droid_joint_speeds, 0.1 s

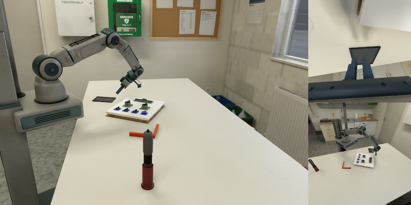R joints -2 66 14 73 21 69 44, 572 209 61, -46 45 -76, -71 -71 1, 12. Torso joints 545. Base. Camera -253 -1186 569, 60 72 -34, 77 -64 2

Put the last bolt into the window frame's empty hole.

[-0.29, 0.74, 0.18, -1.23, -0.25, 1.38, -0.27, 0.89, 0.000, 0.000, 0.000, 0.00]
